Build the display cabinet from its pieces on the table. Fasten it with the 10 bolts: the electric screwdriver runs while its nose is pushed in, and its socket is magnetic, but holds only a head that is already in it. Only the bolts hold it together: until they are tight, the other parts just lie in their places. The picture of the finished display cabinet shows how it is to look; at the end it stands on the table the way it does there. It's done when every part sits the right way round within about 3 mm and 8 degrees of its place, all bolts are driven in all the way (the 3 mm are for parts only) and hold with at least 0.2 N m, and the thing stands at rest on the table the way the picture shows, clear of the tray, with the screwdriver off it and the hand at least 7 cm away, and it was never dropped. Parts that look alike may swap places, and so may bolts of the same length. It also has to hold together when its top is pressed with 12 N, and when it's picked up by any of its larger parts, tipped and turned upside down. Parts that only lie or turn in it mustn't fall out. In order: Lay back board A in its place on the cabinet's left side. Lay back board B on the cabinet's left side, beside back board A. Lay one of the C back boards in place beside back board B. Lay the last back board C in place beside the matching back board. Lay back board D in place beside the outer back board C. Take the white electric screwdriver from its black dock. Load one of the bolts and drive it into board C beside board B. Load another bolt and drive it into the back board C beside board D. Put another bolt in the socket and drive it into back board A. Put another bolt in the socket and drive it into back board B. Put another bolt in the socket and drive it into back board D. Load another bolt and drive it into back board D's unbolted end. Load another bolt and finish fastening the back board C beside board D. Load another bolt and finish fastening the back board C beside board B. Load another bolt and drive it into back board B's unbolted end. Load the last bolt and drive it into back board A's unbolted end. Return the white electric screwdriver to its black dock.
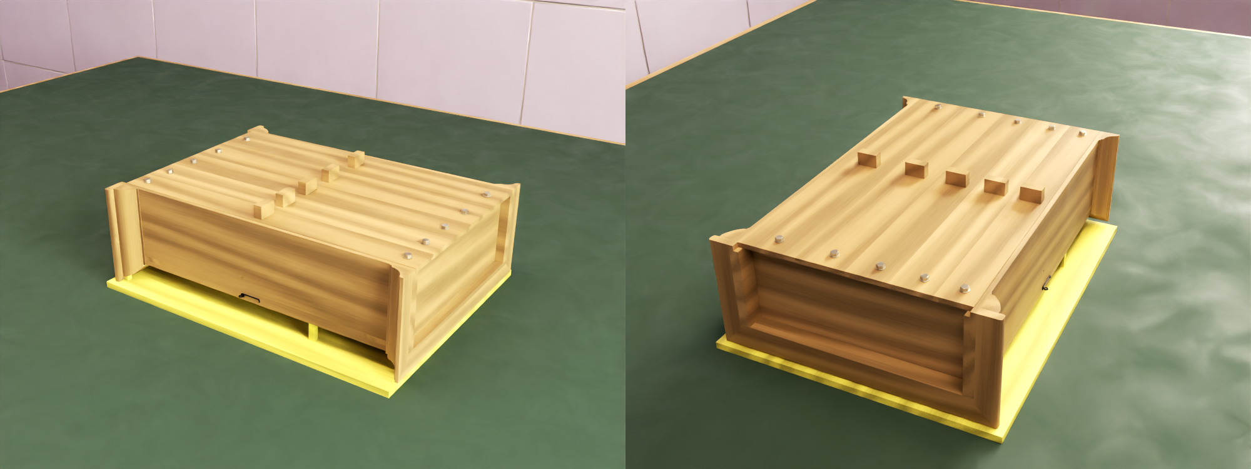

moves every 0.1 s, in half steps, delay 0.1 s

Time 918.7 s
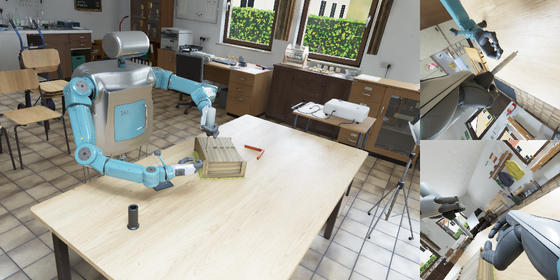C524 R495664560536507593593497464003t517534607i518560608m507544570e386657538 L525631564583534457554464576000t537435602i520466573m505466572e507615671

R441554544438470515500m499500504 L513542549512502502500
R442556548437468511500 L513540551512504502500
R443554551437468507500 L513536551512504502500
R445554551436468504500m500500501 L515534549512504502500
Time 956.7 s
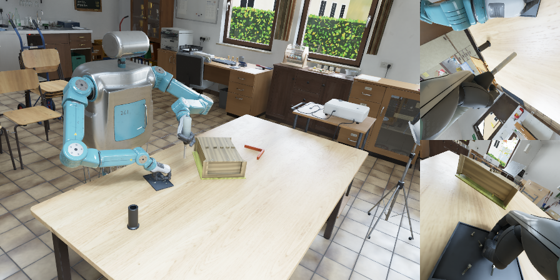C524 R459712588500596527595492530000t518538606i519551608m506544572e377652530 L499645570581530449558470575000t537435602i520466573m506466571e502635675

R498488499m500500497
R500480500m500500497 Li502491482
R502478501m500500497
R500486500m500500497
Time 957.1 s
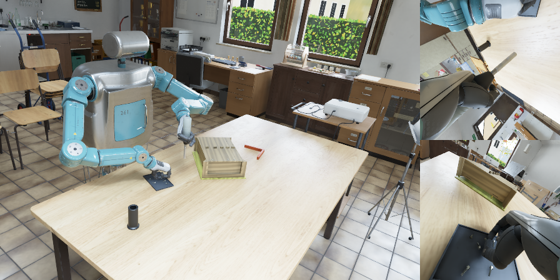C524 R459708588500596527595491530000t518538606i519551608m506544568e377651530 L499645570581530449558470575000t537435602i520466573m506466571e502635675

hold
R499498502 Lt497495497
hold
hold
hold
Lm500492483
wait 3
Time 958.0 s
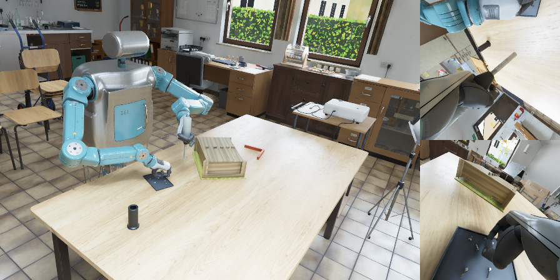C524 R459707588500596527595492530000t518538606i519551608m506544566e377651529 L499645570581530449558470575000t536435602i519466573m505466571e502635675

hold
Rt500503498 Lt498496497
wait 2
Lm501492483
hold
